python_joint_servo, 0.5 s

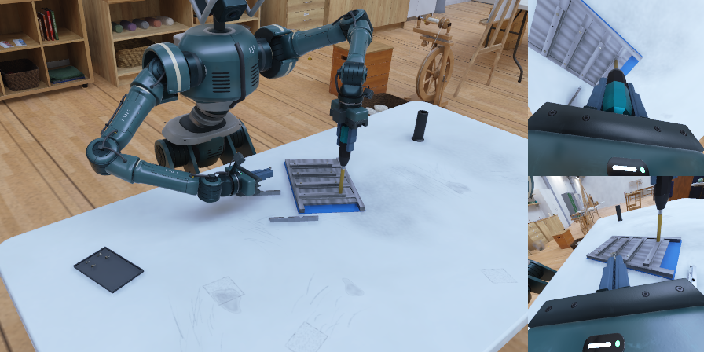R joints 36 55 -61 104 -32 48 -98, 386 -75 853, -4 99 -12, 100 4 1, 2. L joints 117 20 -119 81 -61 78 -46, 518 102 952, 0 1 -100, 99 -13 0, 33. Torso joints 313. Base. Camera 1356 -873 1575, -67 54 -50, 62 79 3
right.servo_j([0.635, 0.960, -1.067, 1.818, -0.562, 0.832, -1.702])
right.gripper.move(0.002)
left.servo_j([2.046, 0.352, -2.070, 1.416, -1.070, 1.355, -0.801])
left.gripper.move(0.033)
torso.move(0.313)
base.move(0.000, 0.000, 0.000)

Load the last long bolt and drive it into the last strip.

right.servo_j([0.634, 0.961, -1.067, 1.818, -0.562, 0.832, -1.703])
right.gripper.move(0.000)
left.servo_j([2.055, 0.351, -2.062, 1.406, -1.061, 1.373, -0.808])
left.gripper.move(0.000)
